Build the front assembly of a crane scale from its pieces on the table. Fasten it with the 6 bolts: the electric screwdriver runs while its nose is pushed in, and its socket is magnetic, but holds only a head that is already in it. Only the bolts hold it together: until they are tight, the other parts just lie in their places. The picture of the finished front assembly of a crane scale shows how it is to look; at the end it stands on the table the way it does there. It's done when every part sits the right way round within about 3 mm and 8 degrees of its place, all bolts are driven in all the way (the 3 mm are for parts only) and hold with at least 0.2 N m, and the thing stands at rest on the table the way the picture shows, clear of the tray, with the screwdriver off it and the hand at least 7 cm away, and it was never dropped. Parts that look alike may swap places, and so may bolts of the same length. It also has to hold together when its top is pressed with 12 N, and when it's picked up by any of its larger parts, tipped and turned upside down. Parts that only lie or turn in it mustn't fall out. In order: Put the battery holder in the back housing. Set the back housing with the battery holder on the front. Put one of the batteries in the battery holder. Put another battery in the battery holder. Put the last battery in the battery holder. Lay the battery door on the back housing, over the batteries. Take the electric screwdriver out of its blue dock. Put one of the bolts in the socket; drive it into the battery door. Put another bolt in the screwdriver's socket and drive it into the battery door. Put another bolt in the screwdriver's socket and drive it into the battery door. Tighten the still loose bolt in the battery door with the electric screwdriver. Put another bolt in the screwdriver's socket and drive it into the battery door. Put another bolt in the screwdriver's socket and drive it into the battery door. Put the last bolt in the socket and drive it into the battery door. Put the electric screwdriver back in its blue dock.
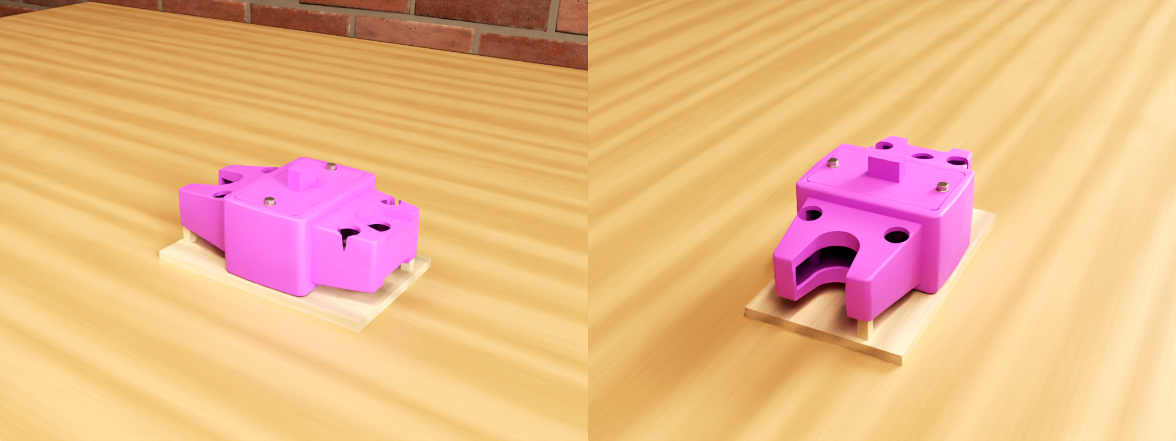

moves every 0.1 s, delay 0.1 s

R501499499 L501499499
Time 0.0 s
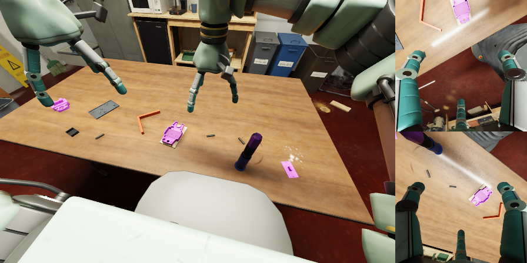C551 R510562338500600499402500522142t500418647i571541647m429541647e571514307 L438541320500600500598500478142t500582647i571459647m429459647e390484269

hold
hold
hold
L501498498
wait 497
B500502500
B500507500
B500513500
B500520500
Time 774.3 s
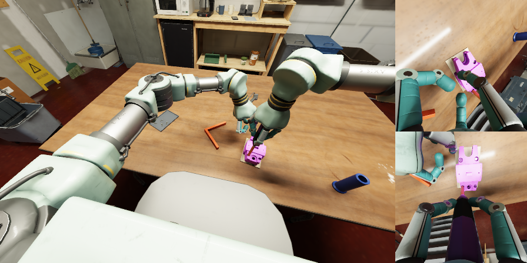C551 R552596321499600500555501417026t500482646i520512647m482512646e614531286 L558617347546585476583449477010t500500647i517490608m483491608e465560334

R499499499t503522487
R499499500t503522487
Rt503522488
Rt503522488
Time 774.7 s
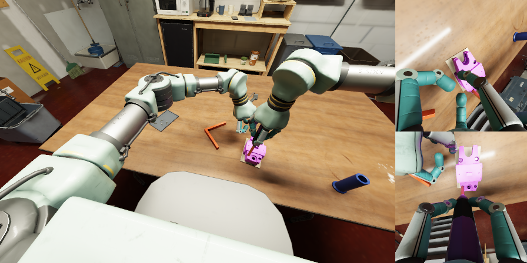C551 R552596321499600500556501417026t500482646i520512647m482512646e614531287 L558617347546585476583449477010t500500647i517490608m483491608e465560334

Rt503522488
Rt503522487
Rt503522487
Rt503522488
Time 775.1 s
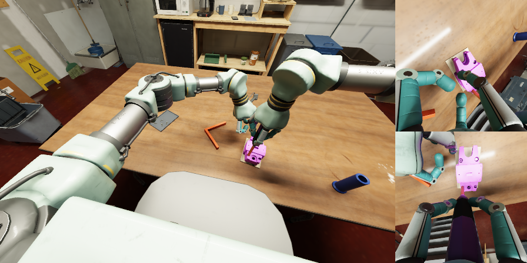C551 R552596321499600500555501417026t500482646i520512647m482512646e614531287 L558617347546585476583449477010t500500647i517490608m483491608e465560334

Rt503522488
Rt503522488e501506501
Rt503522487
Rt503522487
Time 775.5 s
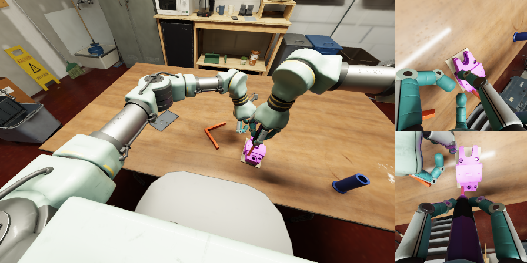C551 R552596321499600500556501417026t500482646i520512647m482512646e614532287 L558617347546585476583449477010t500500647i517490608m483491608e465560334

Rt503522488
Rt503522488
Rt503522488
Rt503522487
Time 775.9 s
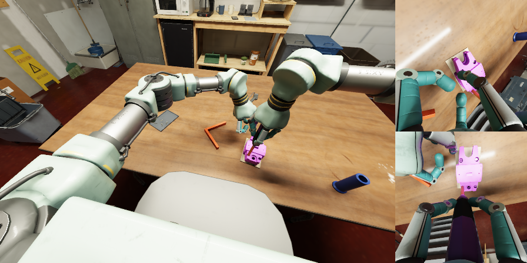C551 R552596321499600500556501417026t500482646i520512647m482512646e614533287 L558617347546585476583449477010t500500647i517490608m483491608e465559334

Rt503522487
Rt503522487
Rt503522488
Rt503522488
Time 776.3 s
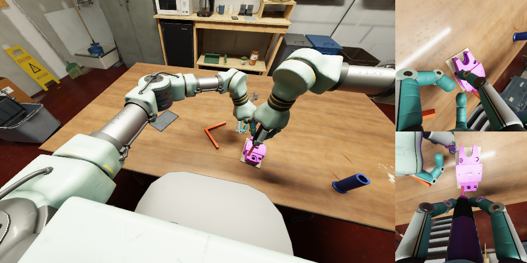C551 R552596321499600500555501417026t500482646i520512647m482512646e614533287 L558617347546585476583449477010t500500647i517490608m483491608e465559334

Rt503522488
Rt503522487
Rt503522487
Rt503522487
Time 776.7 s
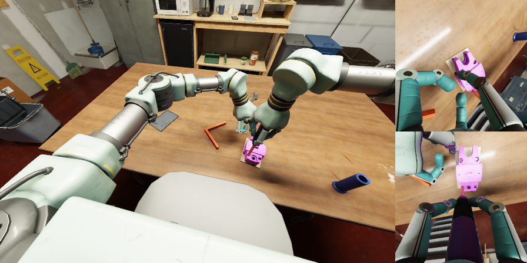C551 R552596321499600500555501417026t500482646i520512647m482512646e614533287 L558617347546585476583449477010t500500647i517490608m483491608e465559334

Rt503522488
Rt503522488
Rt503522488
Rt503522487
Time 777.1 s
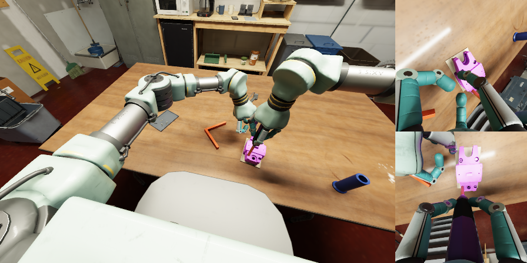C551 R552596321499600500555501417026t500482646i520512647m482512646e614533287 L558617347546585476583449477010t500500647i517490608m483491608e465559334

Rt503522487
Rt503522487
Rt503522488
Rt503522488
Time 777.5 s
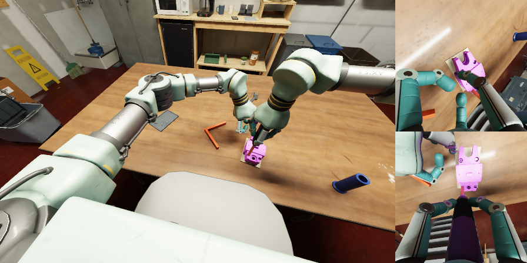C551 R552596321499600500555501417026t500482646i520512647m482512646e614533287 L558617347546585476583449477010t500500647i517490608m483491608e465559334

Rt503522488
Rt503522487
Rt503522487
Rt503522487
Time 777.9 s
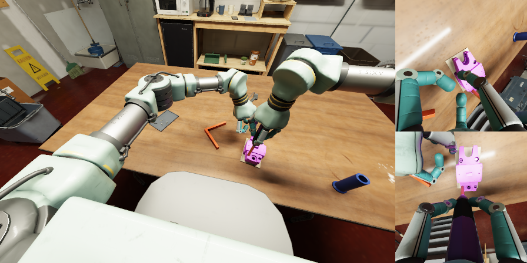C551 R552596321499600500555501417026t500482646i520512647m482512646e614533287 L558617347546585476583449477010t500500647i517490608m483491608e465559334

Rt503522488
Rt503522488
Rt503522488
Rt503522488
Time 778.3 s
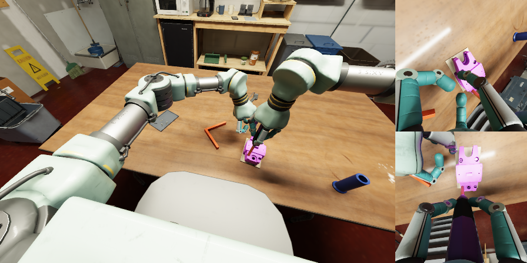C551 R552596321499600500555501417026t500482646i520512647m482512646e614533287 L558617347546585476583449477010t500500647i517490608m483491608e465559334

Rt503522488
Rt503522488
R499498499t503522488
R498499499t503522488
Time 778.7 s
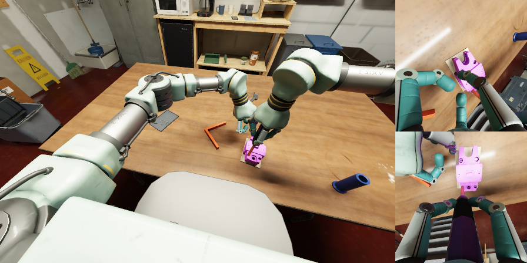C551 R552596321499600500556501417026t500482646i520512647m482512646e614533287 L558617347546585476583449477010t500500647i517490608m483491608e465559334

Rt503522488
R498499500t503522488
Rt503522488
R498499500t503522488
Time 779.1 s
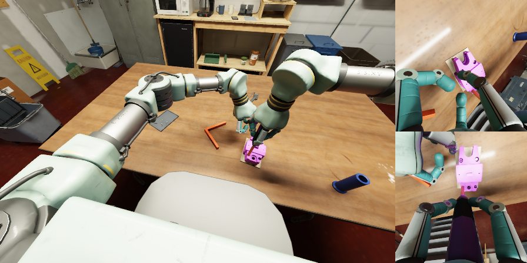C551 R552597321499600500555501417026t500482646i520512647m482512646e614533287 L558617347546585476583449477010t500500647i517490608m483491608e465559334

R498499500t503522488
R498499500t503522488
Rt503522488
Rt503522488
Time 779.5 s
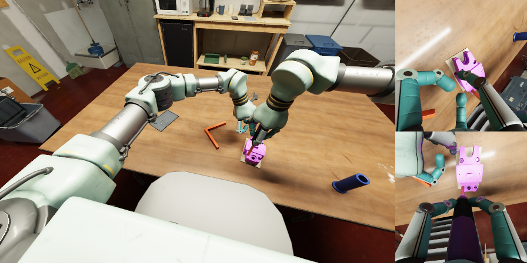C551 R552597321499600500555501417026t500482646i520512647m482512646e613533287 L558617347546585476583449477010t500500647i517490608m483491608e465560334

R498499500t503522488
Rt503522488
R498499500t503522488
Rt503522488
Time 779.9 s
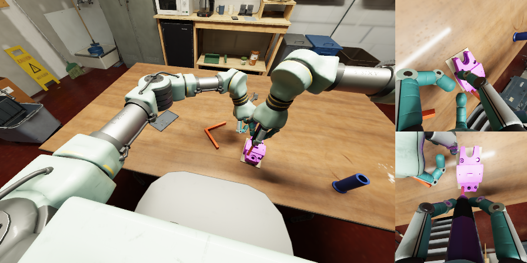C551 R551597322499600500556500417026t500482646i520512647m482512646e613533288 L558617347546585476583449477010t500500647i517490608m483491608e466560334

R498498500t503522488
Rt503522488
R499498499t503522488
R500498498t503522488
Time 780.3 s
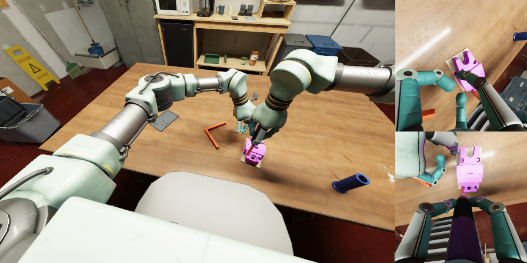C551 R551597322499600500556500417026t500482646i520513647m482512646e613533288 L558617347546585476583449477010t500500647i517490608m483491608e465560334

Rt503522488
R499498498t503522488
Rt503522488
Rt503522488
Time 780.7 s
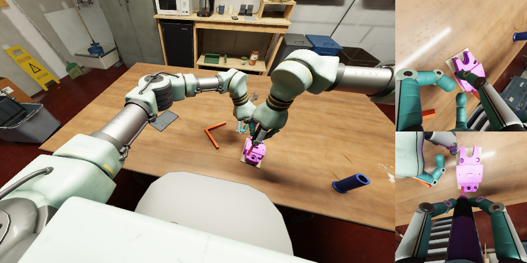C551 R552597322499600500555501417026t500482646i520512647m482512646e613533287 L558617347546585476583449477010t500500647i517490608m483491608e465560334

Rt503522488
Rt503522488
Rt503522488
Rt503523488
Rt503523488
Rt503523488
Rt503523487
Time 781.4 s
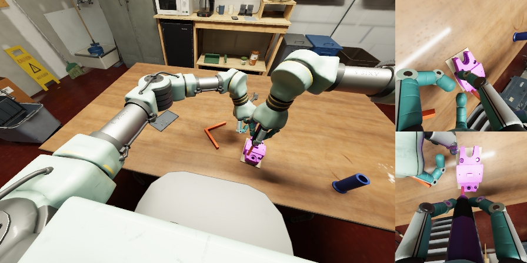C551 R552597322499600500556501417026t500482646i520512647m482512646e613533287 L558617347546585476583449477010t500500647i517490608m483491608e465560334

Rt503523487
Rt503523487
Rt503523487
Rt503523487
Rt503523487
Rt503523487
Rt503523487
Rt503523487
Rt503523487
Rt503523487i462478469
Rt503523487m533487479
Rt503523487
Rt503523487
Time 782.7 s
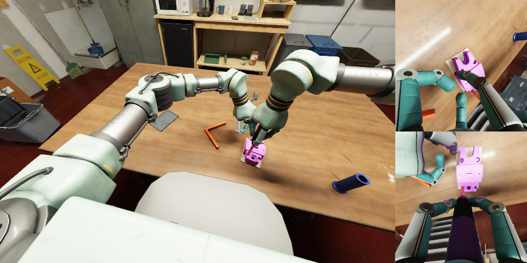C551 R552597322499600500556501417026t500482646i520512647m482512646e613533287 L558617347546585476583449477010t500500647i517490608m483491608e465560334

Rt503523487m532486479
Rt503523487
Rt503523487
Rt503523487
Rt503523487i461479469
Rt503523487
Rt503523487
Rt503523487
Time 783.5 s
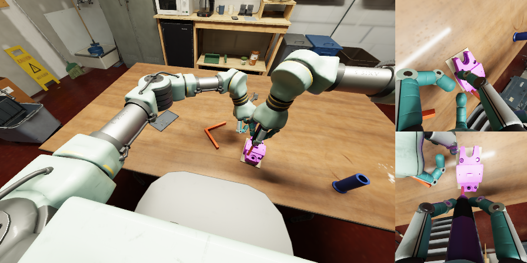C551 R552597322499600500555501417026t500482646i520512647m482512646e613533287 L558617347546585476583449477010t500500647i517490608m483491608e465560334

Rt503523487
Rt503523487
Rt503523487
Rt503523487
Rt503523487
Rt503523487
Rt503523487
Rt503523487
Rt503523487
Rt503523487
Rt503523487
Rt503523487
Rt503523487
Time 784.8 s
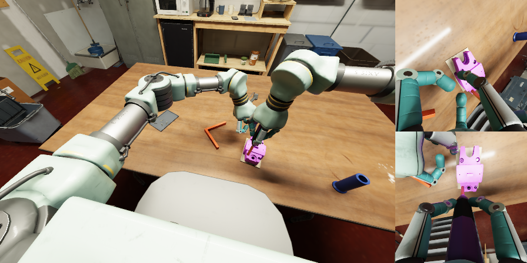C551 R552597322499600500556501417026t500482646i520512647m482512646e613533287 L558617347546585476583449477010t500500647i517490608m483491608e465560334

Rt503523487
Rt503523487
Rt503523487
Rt503523487
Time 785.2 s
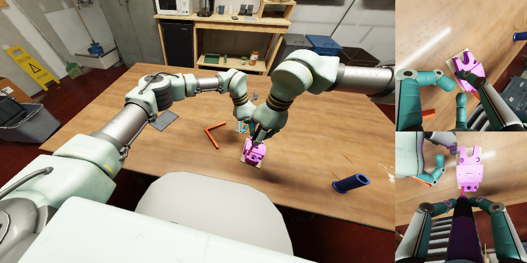C551 R552597322499600500556501417026t500482646i520512647m482512646e613533287 L558617347546585476583449477010t500500647i517490608m483491608e465560334

Rt503523487
Rt503523487
Rt503523487
Rt503523487
Rt503523487
Rt503523487
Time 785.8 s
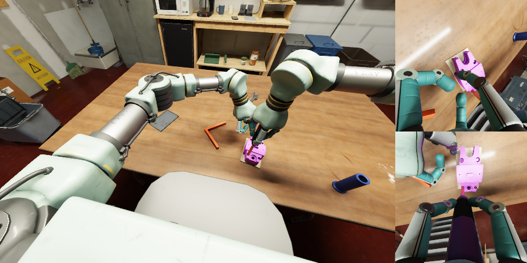C551 R552597322499600500555501417026t500482646i520512647m482512646e613533287 L558617347546585476583449477010t500500647i517490608m483491608e465560334

Rt503523487
Rt503523487
Rt503523487
Rt503523487
Rt503523487
Rt503523487
Rt503523487
Rt503523487
Rt503523487
Rt503523487
Rt503523487
Rt503523487
Rt503523487
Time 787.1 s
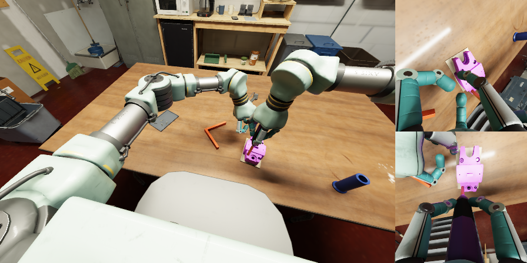C551 R552597322499600500555501417026t500482646i520512647m482512646e613533287 L558617347546585476583449477010t500500647i517490608m483491608e465560334

Rt503523487
Rt503523487
Rt503523487
Rt503523487
Rt503523487
Rt503523487
Rt503523487
Rt503523487
Rt503523487
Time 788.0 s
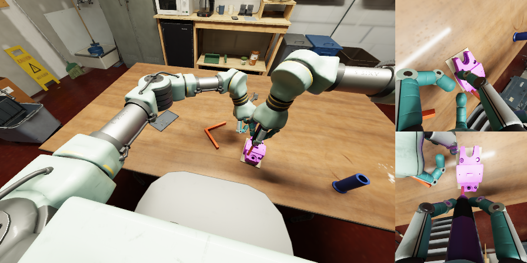C551 R552597322499600500556501417026t500482646i520512647m482512646e613533287 L558617347546585476583449477010t500500647i517490608m483491608e465560334

Rt503523487
Rt503523487
Rt503523487
Rt503523487
Rt503523487
Rt503523487
Rt503523487
Rt503523487
Rt503523487
Rt503523487
Rt503523486
Rt503523486
Rt503523487
Rt503523487
Rt503523487
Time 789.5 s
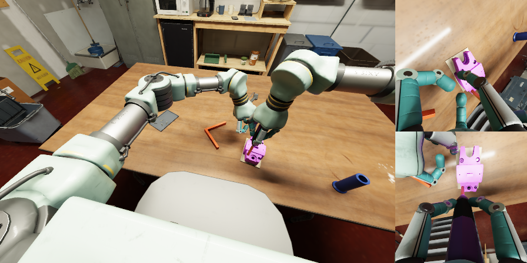C551 R552597322499600500555501417026t500482646i520512647m482512646e613533287 L558617347546585476583449477010t500500647i517490608m483491608e465560334

Rt503523487
Rt503523487
Rt503523487
Rt503523487
Rt503523487
Rt503523487
Rt503523487
Rt503523487
Rt503523487
Rt503523487
Rt503523487
Rt503523487
Rt503523487
Rt503523487
Rt503523487
Rt503523487
Rt503523487
Rt503523487
Rt503523487
R499499499t502521489i464480473m529486482
R499500499t501510496i482490491m514494494
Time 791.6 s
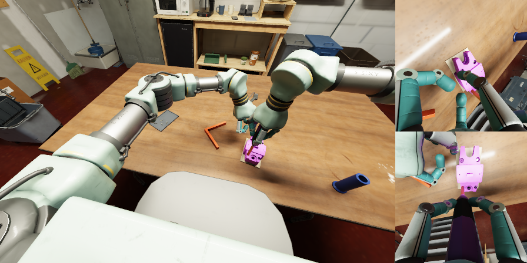C551 R552597322499600500555501417026t500482646i520512647m482512646e613533287 L558617347546585476583449477010t500500647i517490608m483491608e465560334

Rt500499500i500500501m500501500
R500500498t500498500i501501500m499501500
R501500498t500499500i499498499m500499500
Rt500505499i493495497m505496498
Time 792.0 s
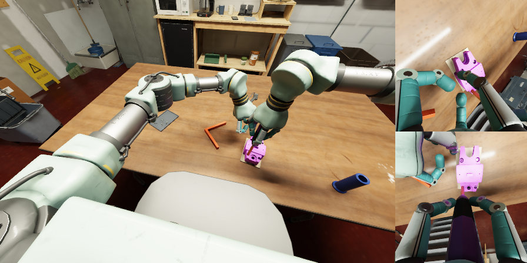C551 R552597322499600500555501417030t500480647i522514647m479512647e613533287 L558617347546585477583449477010t500500647i517490608m483491608e466560334

Rt500506498i492495497m507496498
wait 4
Rm507498497
hold
hold
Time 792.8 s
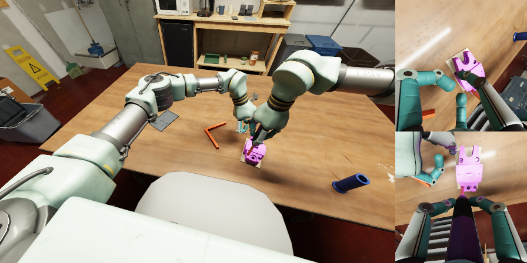C551 R552597321499600500555501417028t500481647i521513647m480511647e614533287 L558617347546585476583449477010t500500647i517490608m483491608e466560334

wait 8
Rm507498498
hold
hold
hold
hold
hold
hold
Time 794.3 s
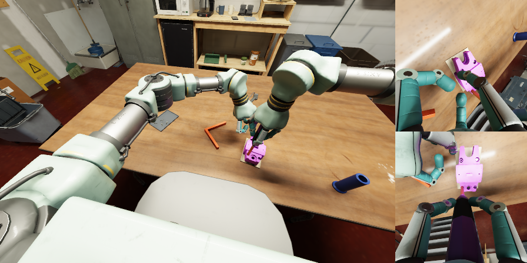C551 R552597321499600500555501417028t500481647i521513647m480511647e614533287 L558617347546585476583449477010t500500647i517490608m483491608e466560334

hold
hold
hold
hold
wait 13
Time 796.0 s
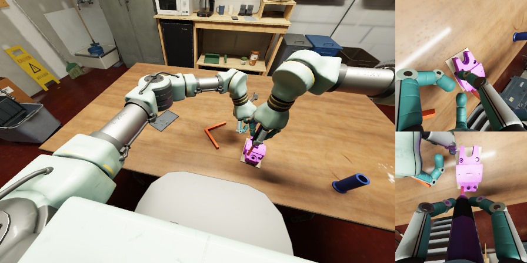C551 R552597321499600500555501417028t500481647i521513647m480511647e614533287 L558617347546585476583449477010t500500647i517490608m483491608e466560334

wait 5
Rt500506498
hold
hold
hold
hold
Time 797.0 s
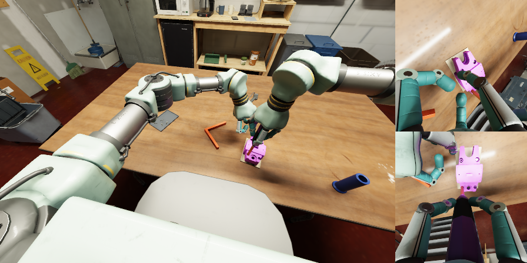C551 R552597321499600500555501417028t500481647i521513647m480511647e614533287 L558617347546585476583449477010t500500647i517490608m483491608e466560334

hold
hold
hold
hold
hold
hold
hold
hold
Ri493496498
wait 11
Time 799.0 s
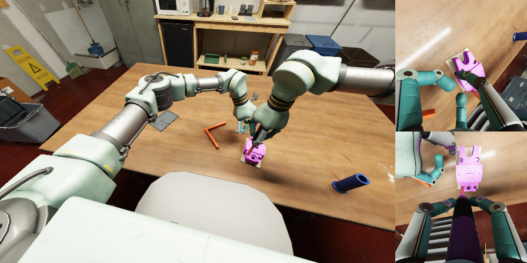C551 R552597321499600500555501417028t500481647i521513647m480512647e614533287 L558617347546585476583449477010t500500647i517490608m483491608e466560334

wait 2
Rt500505498i494497498m506498498
Rt500502499i497499499m503499499
Rt500499500i501500500m499500500
Rt500498500i502501500m498501500
Rt500497500i503502500m497502500
Rt500497500i503502500
Ri501501500
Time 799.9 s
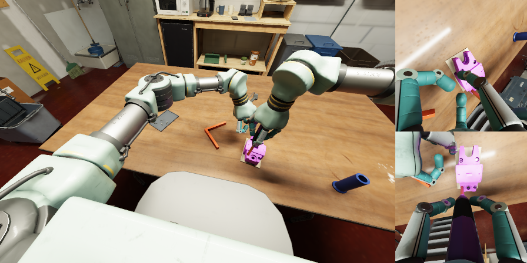C551 R552597321499600500555501417034t500478647i523514647m478513647e614533287 L558617347546585476583449477010t500500647i517490608m483491608e466560334

Rt500497500i499499500m501500500
hold
R499499499m501499500
R499497499i499499499
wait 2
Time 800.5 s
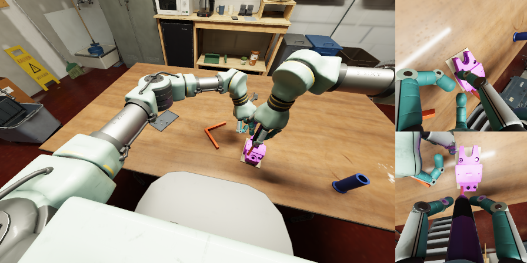C551 R552597321499600500555501417035t500475647i523513647m478513647e614533287 L558617347546585476583449477010t500500647i517490608m483491608e466560334

R498498499t500503500i498498500m502499500
Rt500506500i496497500m505497500
hold
Rt500506500i499500500m501500500
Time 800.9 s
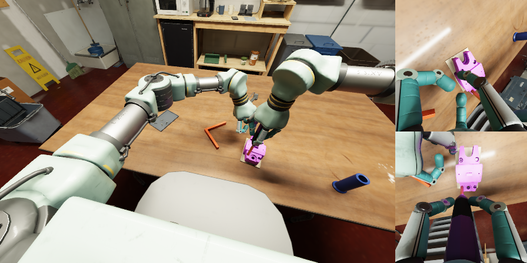C551 R552597321499600500555501417031t500478647i521512647m479512647e614533287 L558617347546585476583449477010t500500647i517490608m483491608e466560334

R499499499t500503498i496498498m504498498
Rt500502498
hold
hold
Ri496499499
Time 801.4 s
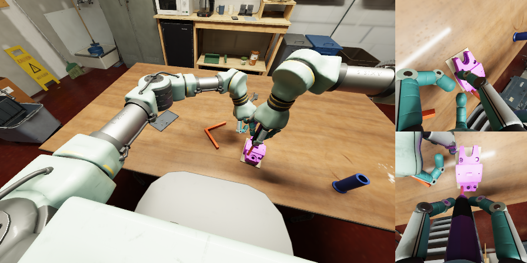C551 R552597321499600500556501417030t500479646i521511647m480511647e614533287 L558617347546585476583449477010t500500647i517490608m483491608e466560334

hold
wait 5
Rm504499499
hold
hold
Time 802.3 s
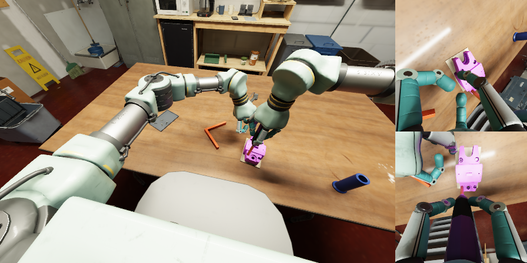C551 R552597321499600500555501417030t500479646i521512647m480511647e614533287 L558617347546585476583449477010t500500647i517490608m483491608e466560334

hold
hold
hold
hold
hold
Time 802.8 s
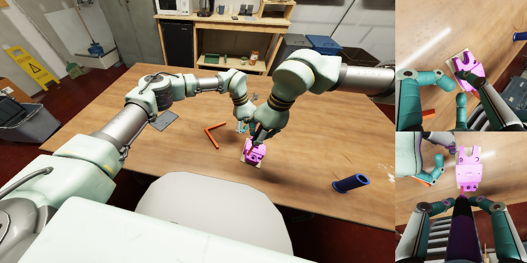C551 R552597321499600500555501417030t500479646i521512647m480512647e614533287 L558617347546585476583449477010t500500647i517490608m483491608e466560334

hold
hold
Rt500502500
hold
hold
hold
Rm504498498
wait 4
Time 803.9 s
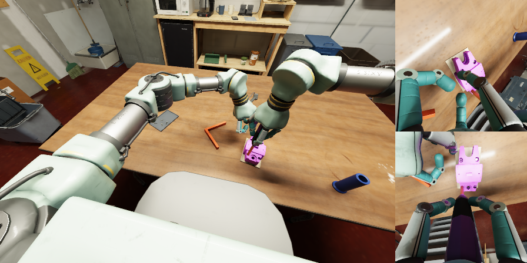C551 R552597321499600500555501417030t500479647i521512647m480512647e614533287 L558617347546585476583449477010t500500647i517490608m483491608e466560334

hold
Rm504499499
hold
hold
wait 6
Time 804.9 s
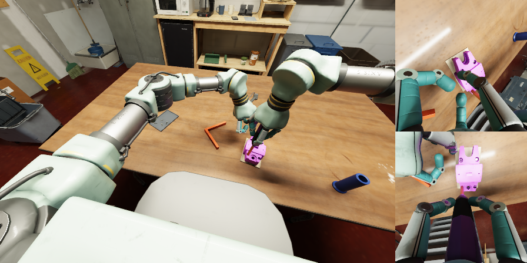C551 R552597321499600500555501417030t500479647i521512647m480512647e614533287 L558617347546585476583449477010t500500647i517490608m483491608e466560334

hold
hold
hold
hold
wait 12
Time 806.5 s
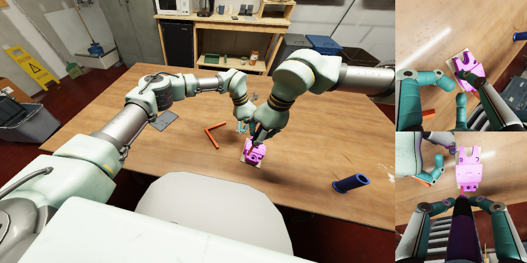C551 R552597321499600500555501417030t500479647i521512647m480512647e614533287 L558617347546585476583449477010t500500647i517490608m483491608e466560334

hold
hold
hold
hold
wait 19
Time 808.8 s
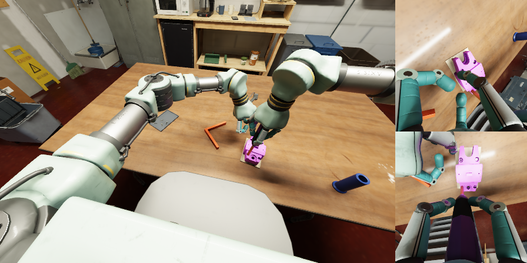C551 R552597321499600500555501417030t500479647i521512647m480512647e614533287 L558617347546585476583449477010t500500647i517490608m483491608e466560334

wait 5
R499500499t500504498i493497497m506497497
R499504499t500507497i488495495m511494496
R499508499m511494495
R499511499
R499513499
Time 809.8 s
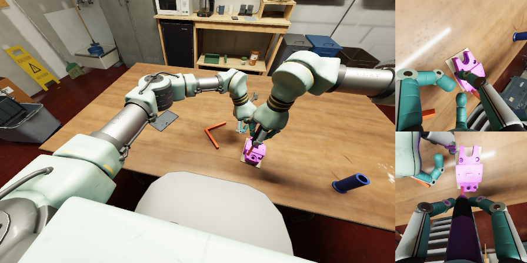C551 R552598321499600500555501417028t500480646i520512646m481511646e614534287 L558617347546585476583449477010t500500647i517490608m483491608e466560334

R500514499m510495496
R500516498t500506497i490494496m510494496
R501517498
R501518498
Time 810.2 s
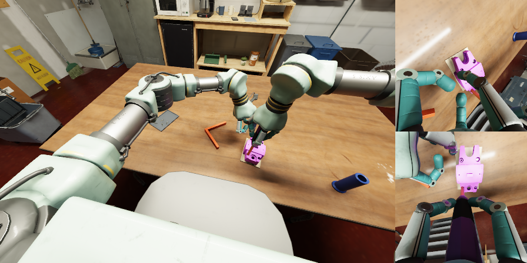C551 R556597322499600501555501417027t500481646i520512646m481511646e618533288 L562615348546585476582449476010t500500647i517490608m483491608e470558336

hold
R501519499
hold
R502519498
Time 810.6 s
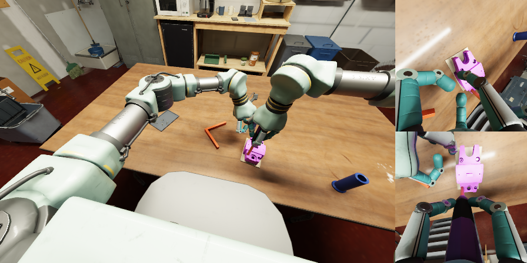C550 R553600323499600501555501416027t500480645i520512645m481511646e615535289 L559617348546585476582449476010t500500647i517490608m483491608e467561336

hold
hold
R501518498
hold
